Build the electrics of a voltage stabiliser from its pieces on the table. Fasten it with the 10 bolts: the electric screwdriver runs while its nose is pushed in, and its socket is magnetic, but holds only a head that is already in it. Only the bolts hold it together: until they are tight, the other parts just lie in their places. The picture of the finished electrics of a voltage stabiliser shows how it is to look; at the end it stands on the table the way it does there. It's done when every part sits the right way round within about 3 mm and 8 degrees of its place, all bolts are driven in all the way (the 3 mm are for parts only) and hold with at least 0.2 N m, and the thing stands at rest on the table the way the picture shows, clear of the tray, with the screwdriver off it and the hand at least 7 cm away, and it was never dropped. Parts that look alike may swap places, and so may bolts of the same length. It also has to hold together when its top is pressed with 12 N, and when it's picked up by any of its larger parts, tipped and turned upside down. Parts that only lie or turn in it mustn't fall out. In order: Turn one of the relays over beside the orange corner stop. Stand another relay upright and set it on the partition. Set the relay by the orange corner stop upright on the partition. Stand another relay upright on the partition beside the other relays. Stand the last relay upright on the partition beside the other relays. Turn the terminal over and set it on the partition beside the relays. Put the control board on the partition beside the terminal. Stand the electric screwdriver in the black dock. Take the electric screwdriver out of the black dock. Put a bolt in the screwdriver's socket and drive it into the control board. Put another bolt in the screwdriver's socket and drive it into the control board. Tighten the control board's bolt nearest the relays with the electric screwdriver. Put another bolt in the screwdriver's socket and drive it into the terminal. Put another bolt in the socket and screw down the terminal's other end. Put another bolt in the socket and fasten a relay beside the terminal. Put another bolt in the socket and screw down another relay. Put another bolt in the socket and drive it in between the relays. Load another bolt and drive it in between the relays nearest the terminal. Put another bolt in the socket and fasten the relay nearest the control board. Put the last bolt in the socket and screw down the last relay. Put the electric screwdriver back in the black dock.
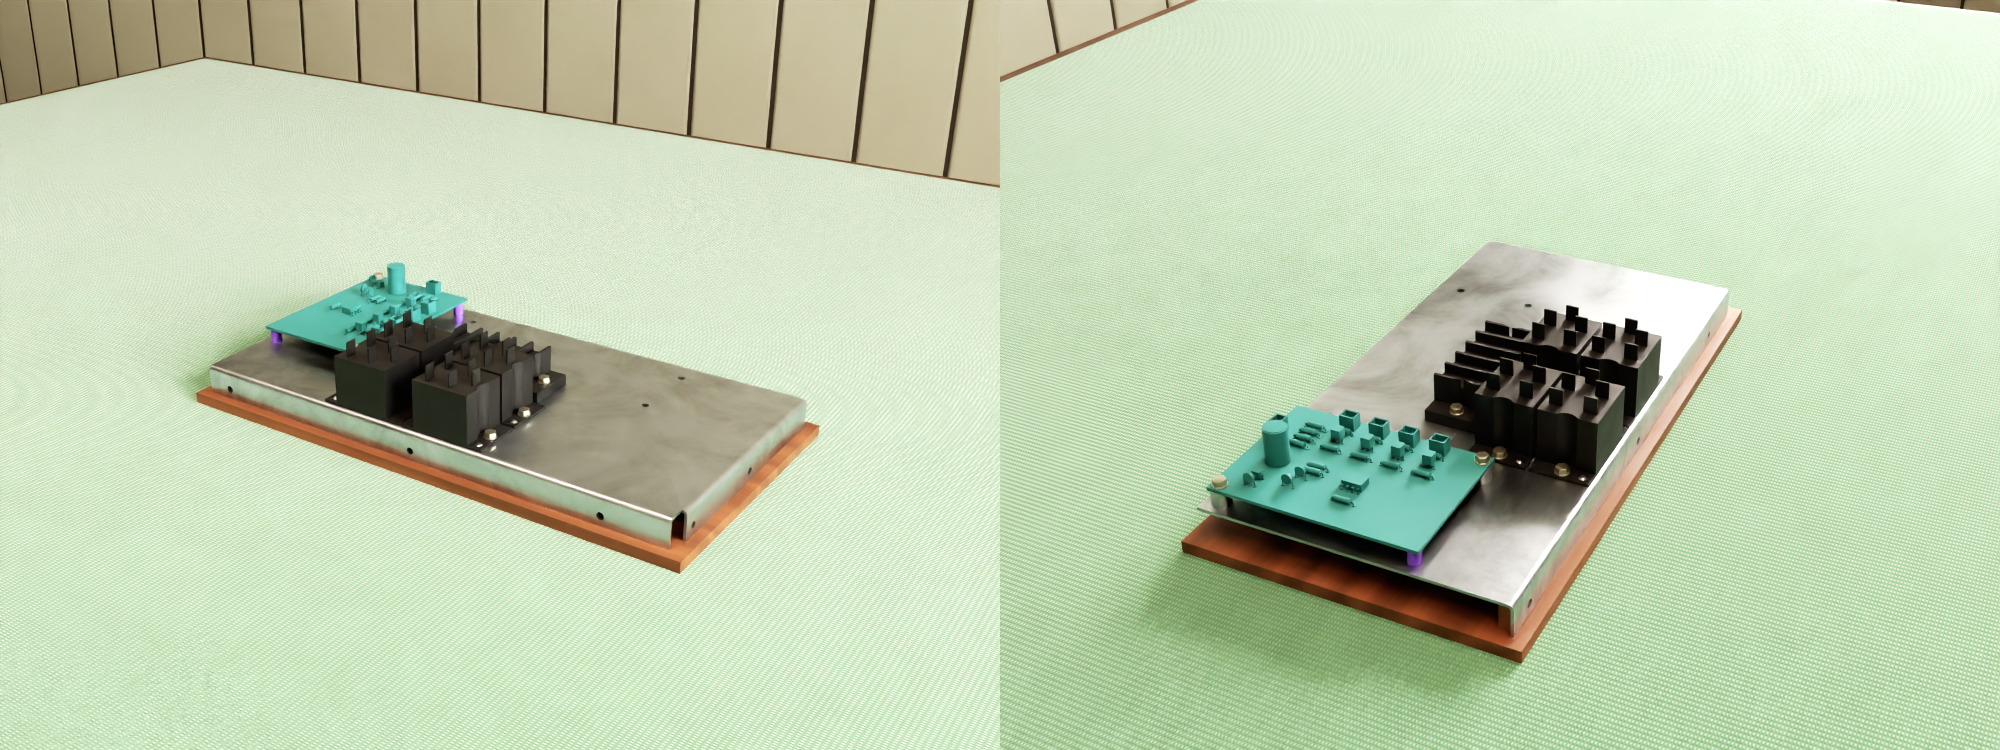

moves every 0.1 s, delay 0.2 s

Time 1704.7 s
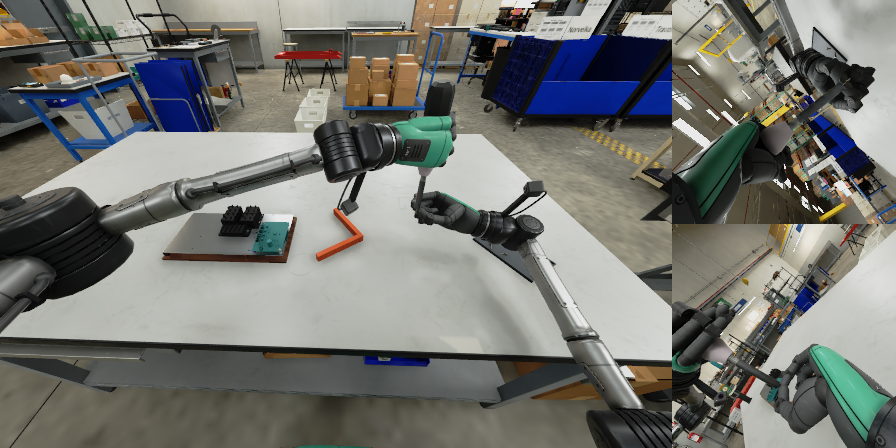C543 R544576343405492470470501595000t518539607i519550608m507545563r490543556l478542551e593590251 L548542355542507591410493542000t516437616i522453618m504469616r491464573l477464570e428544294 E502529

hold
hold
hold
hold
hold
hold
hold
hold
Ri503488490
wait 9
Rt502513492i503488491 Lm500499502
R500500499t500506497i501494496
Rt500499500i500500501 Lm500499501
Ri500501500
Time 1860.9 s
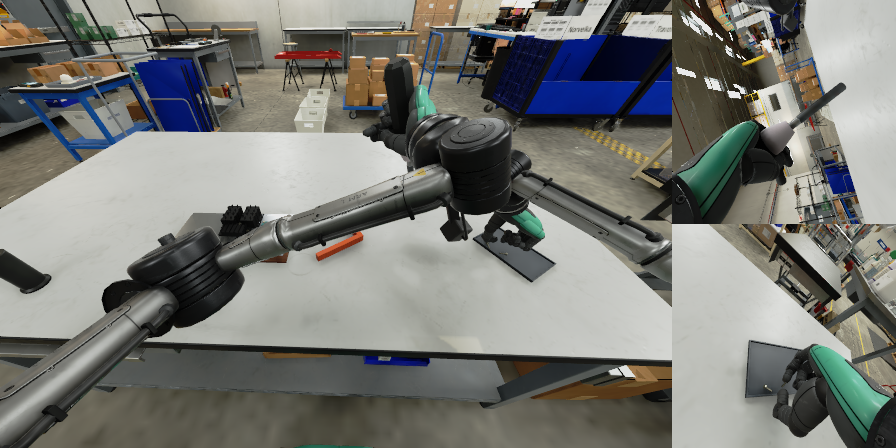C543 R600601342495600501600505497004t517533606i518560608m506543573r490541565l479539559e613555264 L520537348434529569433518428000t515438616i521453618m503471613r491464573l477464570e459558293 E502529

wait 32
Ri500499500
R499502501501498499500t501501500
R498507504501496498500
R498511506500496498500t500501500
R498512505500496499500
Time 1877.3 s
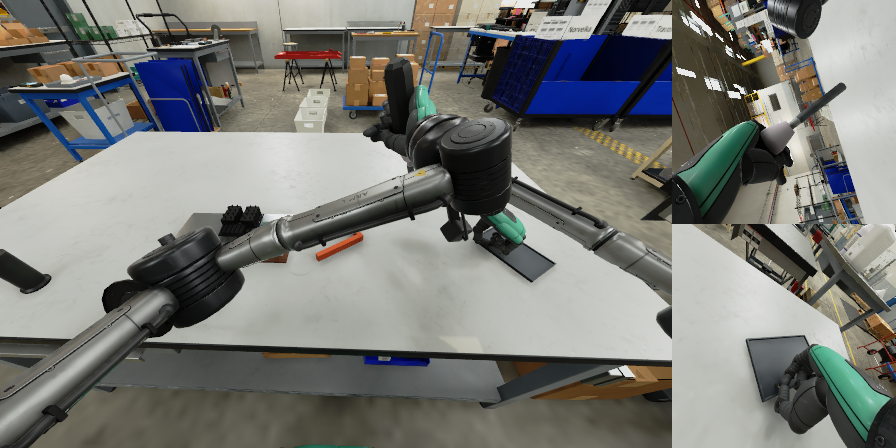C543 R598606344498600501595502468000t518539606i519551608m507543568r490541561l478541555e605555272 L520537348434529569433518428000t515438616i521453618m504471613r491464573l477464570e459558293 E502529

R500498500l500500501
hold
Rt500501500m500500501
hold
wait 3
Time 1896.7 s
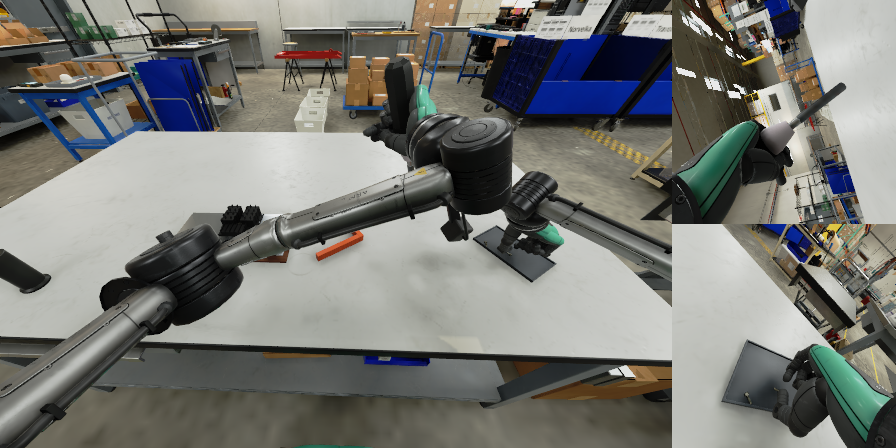C543 R608604338502600501597498526005t517533606i518561608m507544574r490540566l478539559e620554254 L520537348434529569433518428000t515438616i521453618m503471613r491464573l477464570e458557293 E502529

R500499500500480500500
R500499500500480500500
R500499499500480500500
R500499499501481500500
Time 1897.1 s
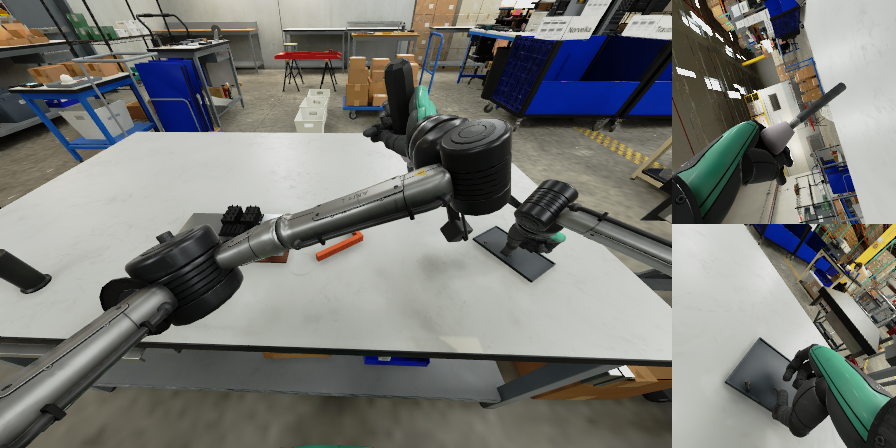C543 R608604339502600501585498552006t517532606i518562608m507544574r490540566l478539559e624550248 L520537348434529569433518428000t515438616i521453618m503471613r491464573l477464570e458558293 E502529

R500498499501481500500
R500498499500480501500
R500499500500480501500
R500499500500481500500
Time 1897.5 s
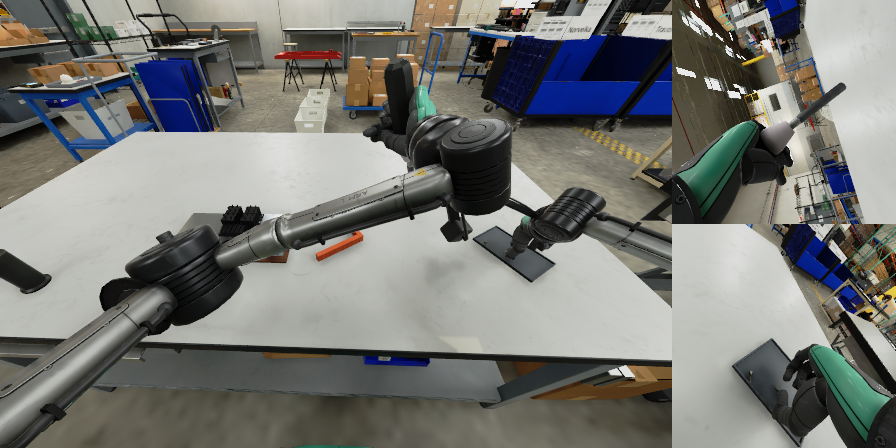C543 R608604338502600502567497574006t517532606i518562608m507544574r490540566l478539559e627547242 L520537348434529569433518428000t515438616i521453618m503471613r491464573l477464570e458558293 E502529

R500499499501481500500
R500499500501480500500
R500499500500480501500
R500499500500481501500
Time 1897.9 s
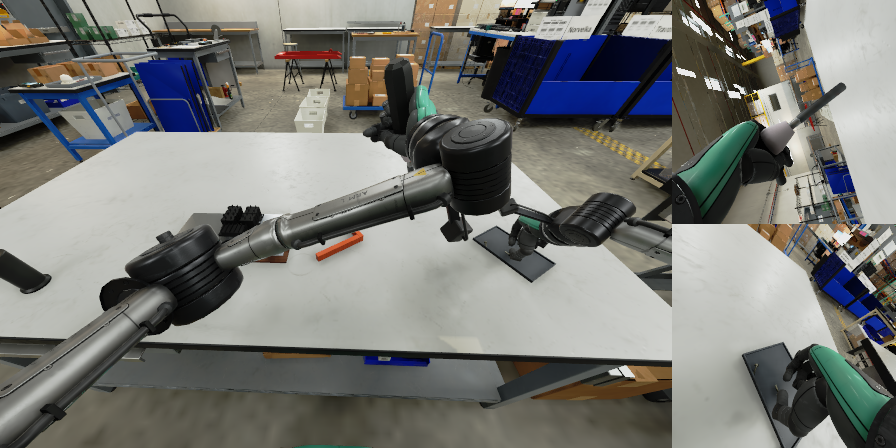C543 R608604338501600502543498590006t517532606i518562608m507544574r490540566l478539559e629544237 L520537348434529569433518428000t515438616i521453618m503471613r491464573l477464570e458557293 E502529

R501499499500481500500
R501499499500481500500
R500499500500481500500
R500499500501480500500
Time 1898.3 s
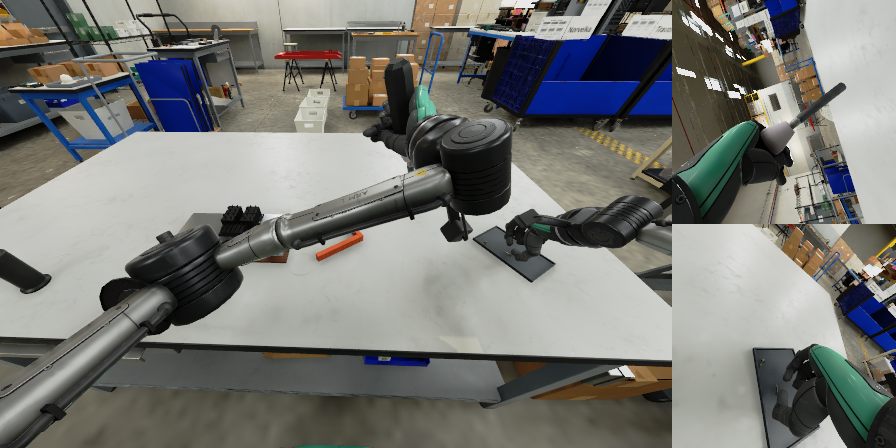C543 R608604338500600502516498599006t517532606i518562608m507544574r490540566l478539559e630541233 L520537348434529569433518428000t515438616i521453618m503471613r491464573l477464570e458557293 E502529

R500499500501480501500
R500499500500480501500
R499499500500480500500
R499499500500480500500
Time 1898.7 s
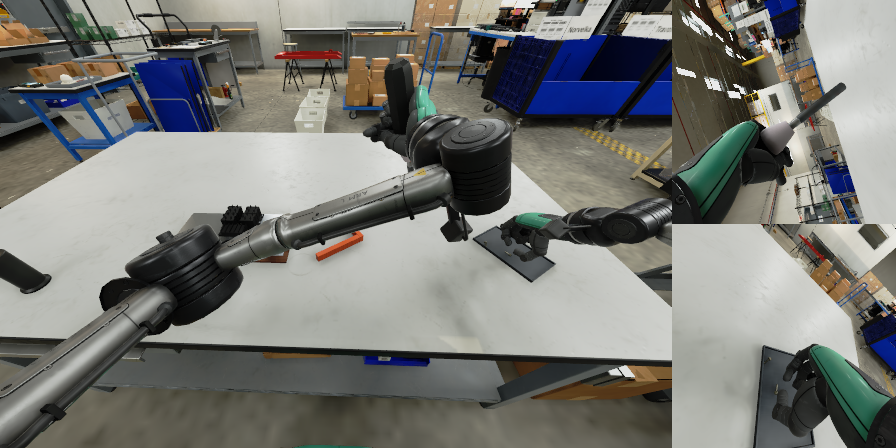C543 R608604338499600502487498599006t517532606i518562608m507544574r490540566l478539559e630540232 L520537348434529569433518428000t515438616i521453618m503471613r491464573l477464570e458557293 E502529

R500499500500481500500
R501499500500481500500
R501499499500480500500
R500499499500480500500
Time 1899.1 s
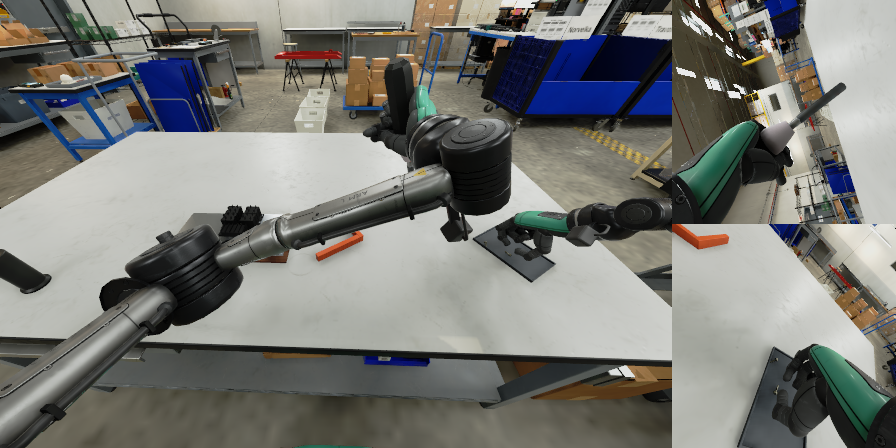C543 R608604338499600502460498592006t517532606i518562608m507544574r490540566l478539559e630542234 L520537348434529569433518428000t515438616i521453618m503471613r491464573l477464570e458557293 E502529

R500499500500480500500e497503511
R499499500500480500500
R500498500500480500500
R500499500500480500500
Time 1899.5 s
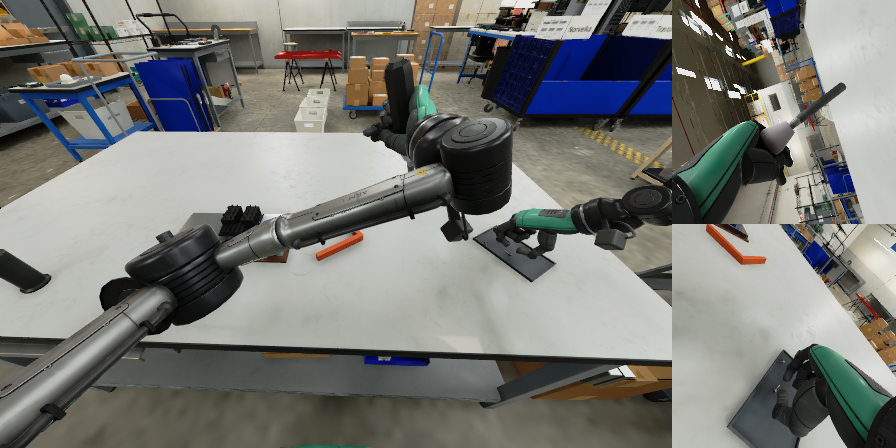C543 R608603338498600501436498576006t517532606i518562608m507544574r490540566l478539559e629543238 L520537348434529569433518428000t515438616i521453618m503471613r491464573l477464570e458557293 E502529

R501499500500481500500
R500499499500481500500
R499499499500480500500
R499499500500480500500
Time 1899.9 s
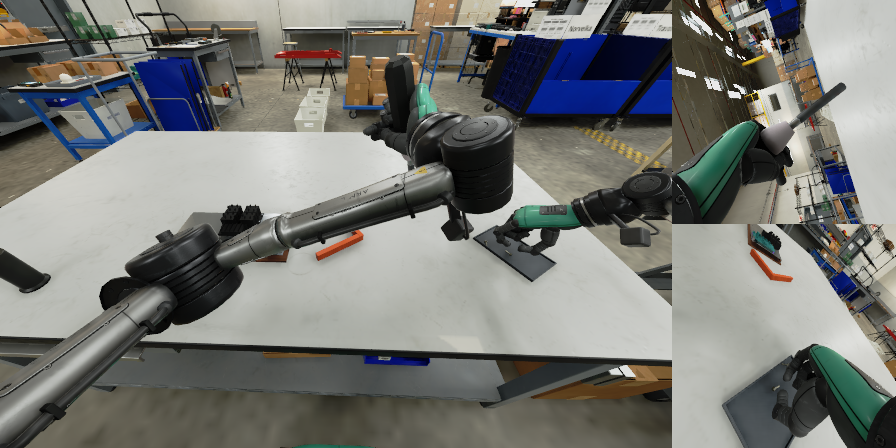C543 R608603338498600501417498555006t517532606i518562608m507544574r490540566l478539559e626546244 L520537347434529569433518428000t515438616i521453618m503471613r491464573l477464570e458557293 E502529

R500497503500484499500
R501494506500491499500
R501494505500496500500
R501497502
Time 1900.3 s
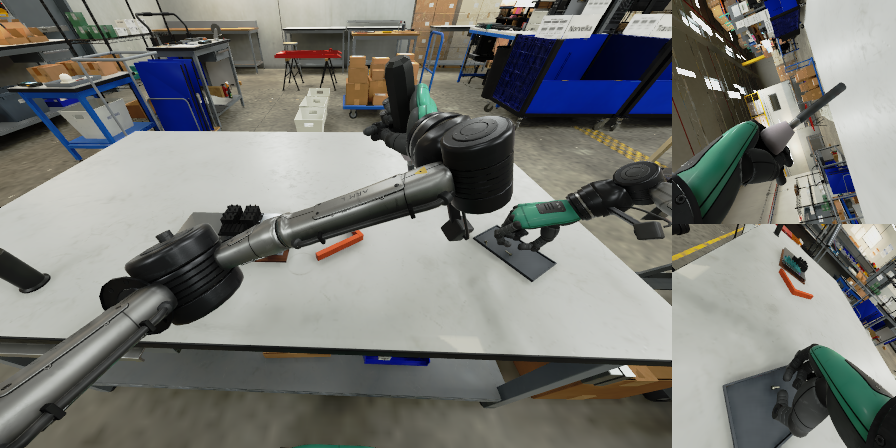C543 R608602338498600500406498534006t517532606i518562608m507544574r490540566l478539559e623549252 L520537347434529569433518428000t515438616i521453618m503471613r491464573l477464570e458557293 E502529

hold
hold
R499499500
hold
hold
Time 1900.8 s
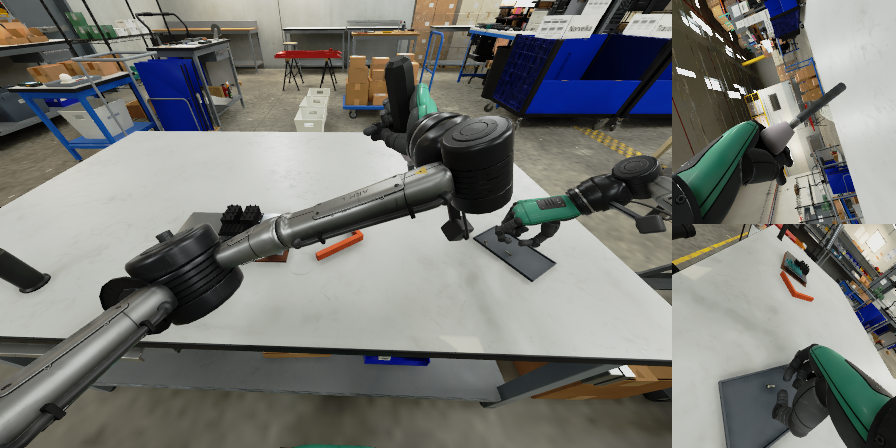C543 R608601340498600500405498530006t517532606i518562608m507544574r490540566l478539559e621549255 L520537347434529569433518428000t515438616i521453618m503471613r491464573l477464570e458557293 E502529

hold
hold
Lm500501499
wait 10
Lt512487491
hold
hold
hold
hold
hold
hold
hold
R500500499500498500500t500501500i500499500
R499503498500492501500m500500499r500500499l501500499
R497506498500487502500m500500498r500501498
R497507498500485502500m500500501r500500501l500500501
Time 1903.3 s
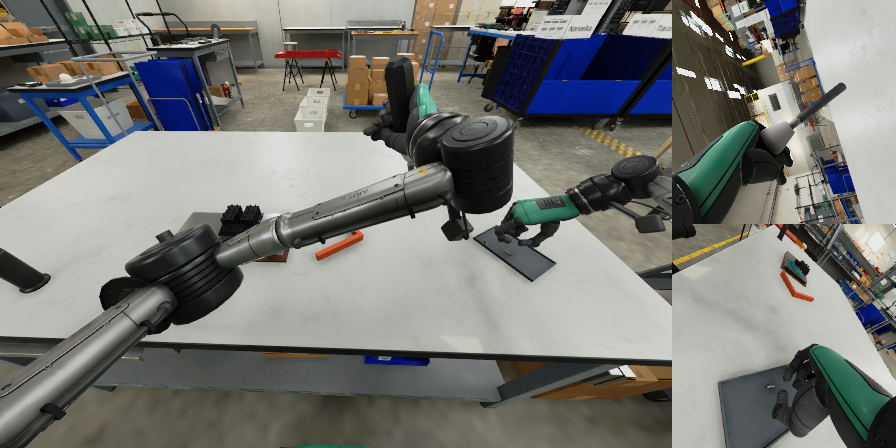C543 R608601340498600500404498530005t517532606i518561608m507544574r490540566l478539559e621549255 L520537347434529569433518428000t515438616i521453618m504471613r491464573l477464570e458557293 E502529

R497506498501485502500r500500501
R498507498501486502500
R498507498500488502500
R499507498
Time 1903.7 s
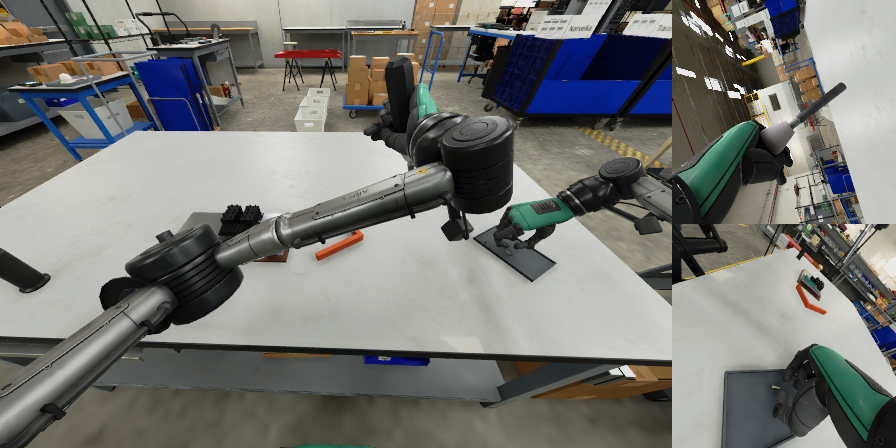C543 R607604339495600500401495512004t517533606i518561608m507544573r490540566l479539559e617551260 L520537347434529569433518428000t515438616i521453618m504471613r491464573l477464570e458557293 E502529

R499506499500498500500 Lt511487492m499502498
R500504499
hold
Lm500502499
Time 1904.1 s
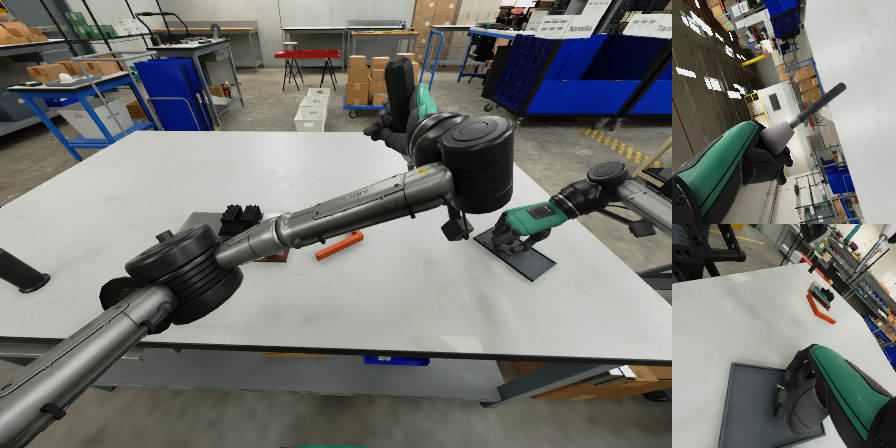C543 R607607339493600499400493499004t517533606i518561608m507544574r490540566l478539560e614552264 L520537347434529569433518428000t515438616i521453618m504471613r491464573l477464570e458557293 E502529

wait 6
R501500499
hold
R500501499t500501500i500498500 Lm499502498
Rt500504500i500495500 Lt512487491
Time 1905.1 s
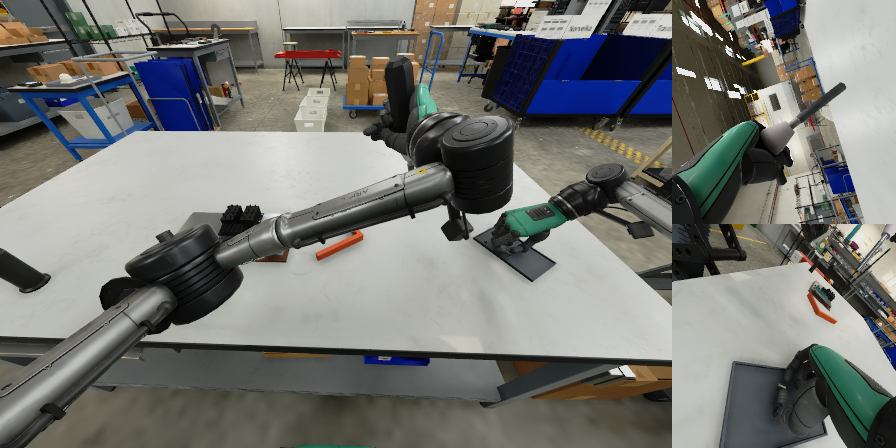C543 R607608339493600499400493499004t517534606i518561608m507544575r490540566l478539560e614552264 L520537347434529569433518428000t515438616i521453618m504471613r491464573l477464570e458557293 E502529

Rt500504501
Ri500495500
Ri500495500
Rt500501500
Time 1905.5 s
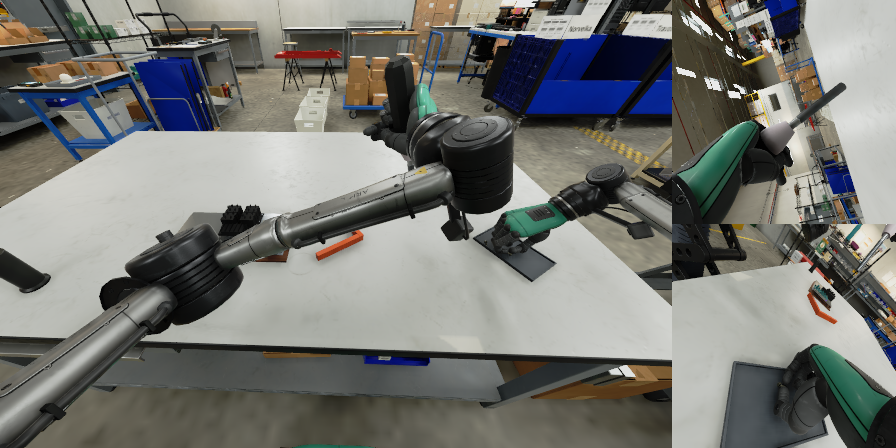C543 R607608339493600499400493499000t517537606i519556608m507544574r490540566l478539560e614552264 L520537347434529569433518428000t515438616i521453618m503471613r491464573l477464570e458557293 E502529

Rt500502500i500497500
Rt500503500
Rt500500499i500499499m500500499l501500499
R500501500t501501499i501498499m500500497r500500497l501500498e493511502
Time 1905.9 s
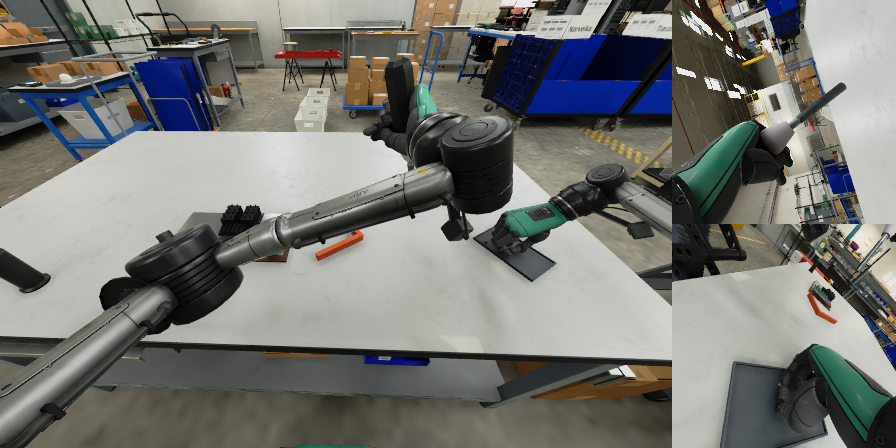C543 R607608339493600499400493499000t517539606i519552608m507544574r490540566l478539560e614552264 L520537347434529569433518428000t515438616i521453618m503471613r491464573l477464570e458557293 E502529

Rt501502499i501497499l501500497
Rm500500497r500500497
Rm500500497r500500497l500500498
R500500499t500502499i500498499m500500497r500501498l500500498 Lt511487492
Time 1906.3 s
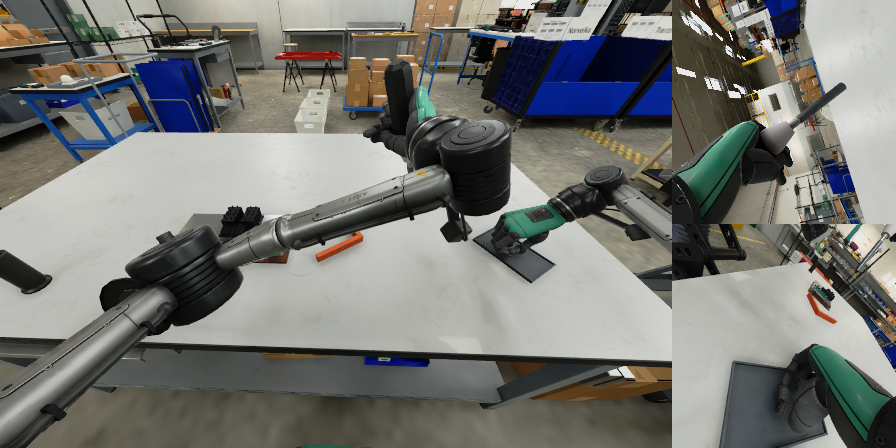C543 R607609339493600500400493499000t518539606i520552608m507544572r490540564l479539557e612556265 L520538348434529569433518428000t515438616i521453618m503471613r491464573l477464570e458558293 E502529

R500498499l500501498
R500495499t500501499
R500493500t500501500i500499499l500500501
R500494500m500500501r500500501
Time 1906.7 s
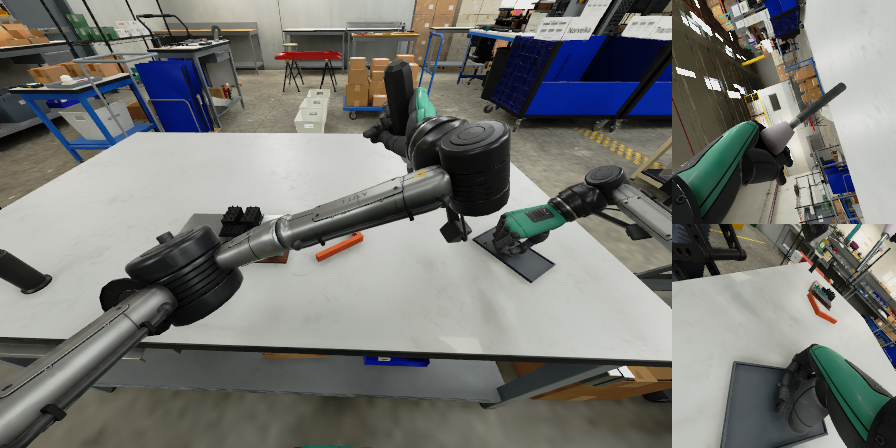C543 R607608339493600499400493499000t517539606i519552608m507544569r490541561l479540555e613556265 L520538348434529569433518428000t515438616i521453618m503471613r491464573l477464570e458558293 E502529

hold
hold
Rm500500501
hold
hold
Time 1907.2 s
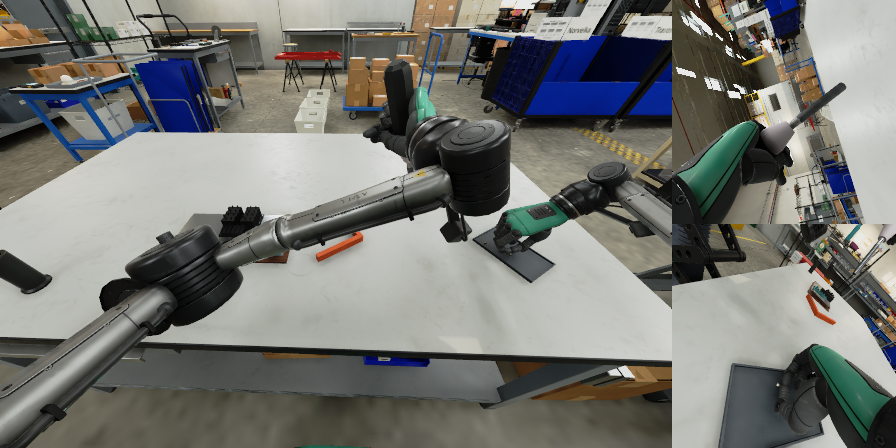C543 R607607339493600499400493499000t517539606i519552608m507544570r490541562l478540556e613555264 L520538348434529569433518428000t515438616i521453618m503471613r491464573l477464570e458558293 E502529

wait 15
R499493499
R499482499
R496474500497502500500
R489475502491506500500
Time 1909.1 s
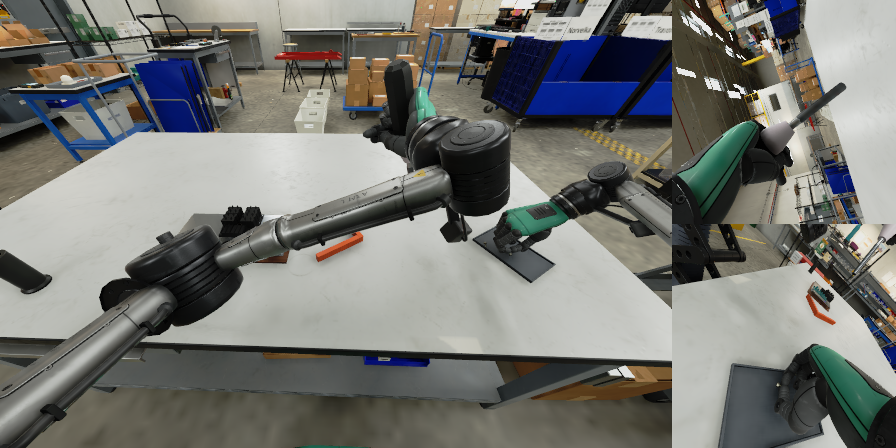C543 R607606339493600499400493499000t517539606i519552608m507544570r490541562l478540556e613555264 L520538348434529569433518428000t515438616i521453618m503471613r491464573l477464570e458558293 E502529

R482480504486510500500
R478485504484512500500
R478488504484512501500
R479491504484512502500
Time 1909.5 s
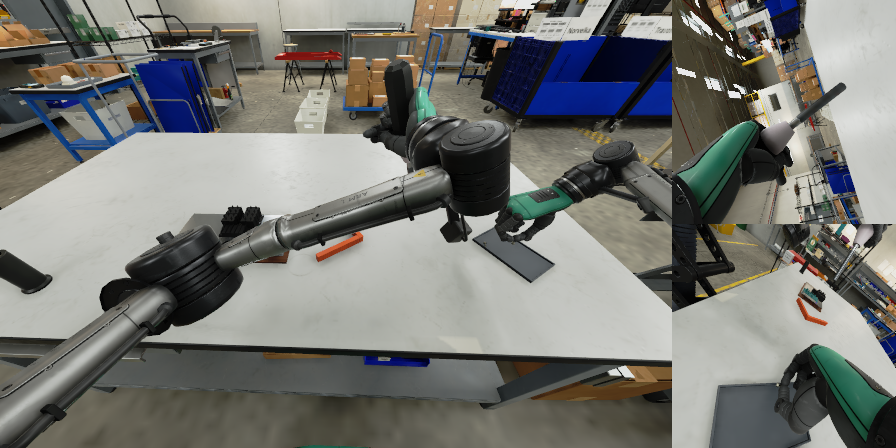C543 R603596339492599489401493508000t517539606i519552608m507544570r490541562l478540556e612552267 L520538348434529569433518428000t515438616i521453618m503471613r491464573l477464570e458558293 E502529

R480492504484512503500
R480493503485511504500
R481494503485511504500
R481494502485512504500
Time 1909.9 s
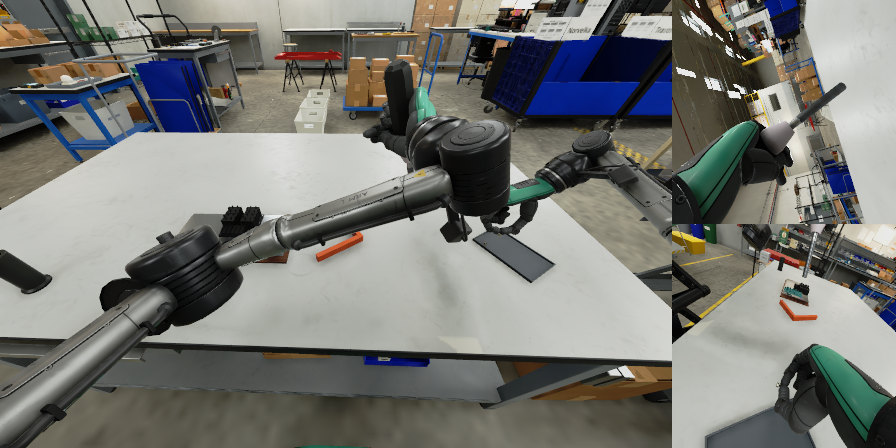C543 R594592340486594468404495527000t518539606i519552608m507544570r490541562l478540556e607551273 L520538348434529569433518428000t515438616i521453618m503471613r491464573l477464570e458558293 E502529

R482494502485512505500
R483495502486512506500
R483495503486512507500
R484495503486512508500
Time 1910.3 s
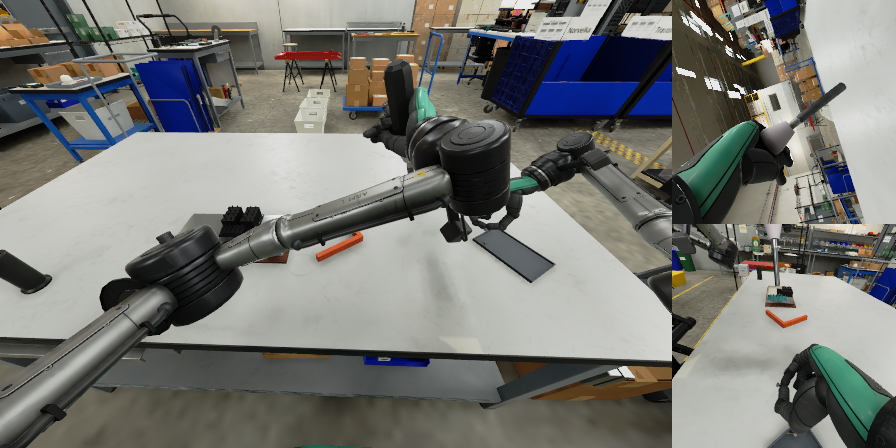C543 R585589341473583452410496544000t518539606i519552608m507544570r490541562l478540556e602551277 L520538348434529569433518428000t515438616i521453618m503471613r491464573l477464570e458558293 E502529

R484495502487512508500
R484495502487512509500
R484495501487512509500e505510493
R483495501488511510500
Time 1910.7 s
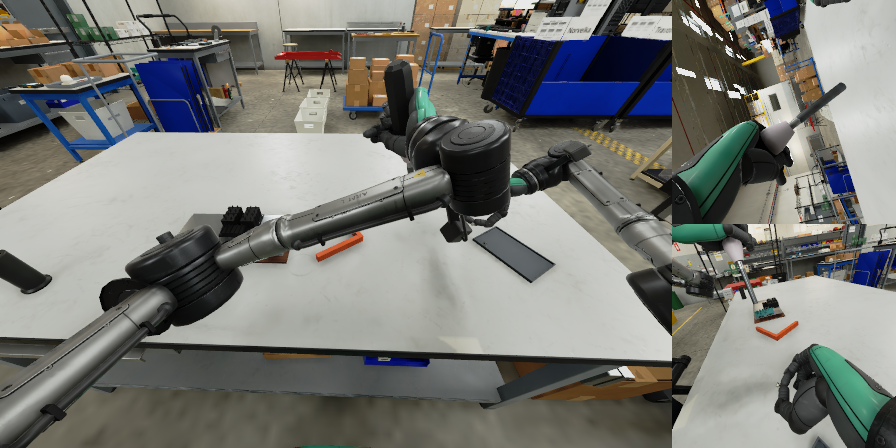C543 R578586342455569443419497559000t518539606i519552608m507544570r490541562l478540556e600553278 L520538348434529569433518428000t515438616i521453618m503471613r491464573l477464570e458558293 E502529

R483496501489512511500
R483496501489512511500
R484495501489512511500
R483495501490512512500
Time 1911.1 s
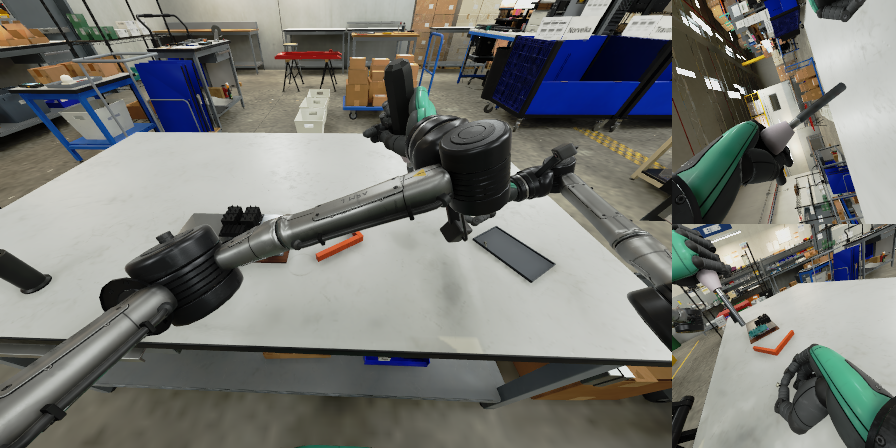C543 R570584343437550441431498572000t518539606i519552608m507544570r490541562l478540556e601558274 L520537348434529569433518428000t515438616i521453618m503471613r491464573l477464570e458558293 E502529

R482496501490512513500
R481496500491512513500
R479495500491512514500e509517478
R479494499492512514500
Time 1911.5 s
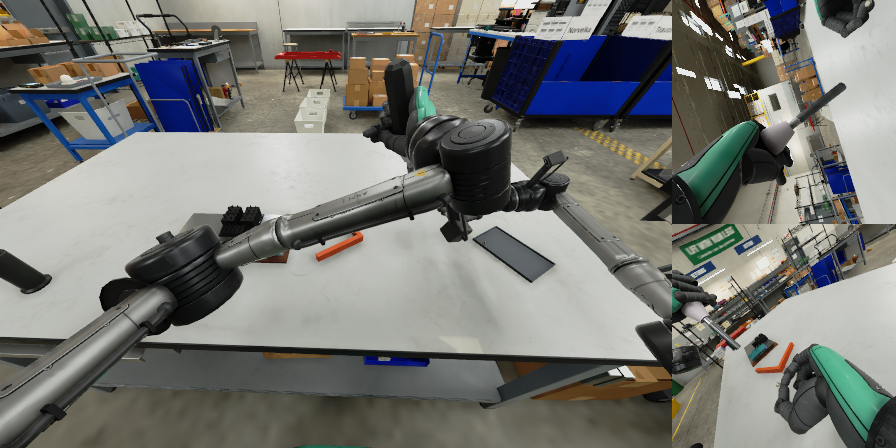C543 R563582344422532446443499582000t518539606i519552608m507544570r490541562l479540556e604566268 L520537348434529569433518428000t515438616i521453618m503471613r491464573l477464570e458558293 E502529

R478494498493512514500
R476493496494512514500
R477494495494510513500e498521477 L501502499
R481494494496507509500 L504508500
